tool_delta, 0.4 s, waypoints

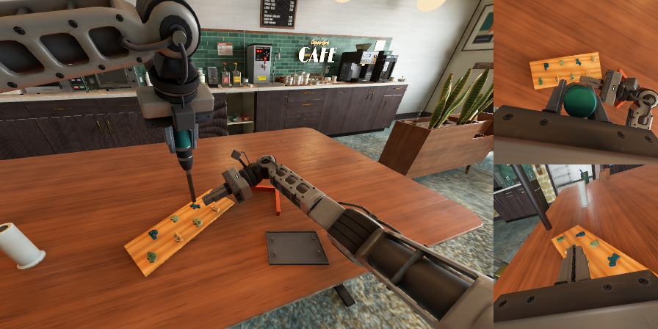R -115 344 380, -87 29 -41, -42 3 91, 2. L -137 149 338, -21 91 35, 86 0 51, 32. Base. Head -10 31. Camera 430, 0 51 86, 100 0 0

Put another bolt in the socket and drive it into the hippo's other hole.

R517468517509523495502 L502500496500500500490 B500500500 E498500
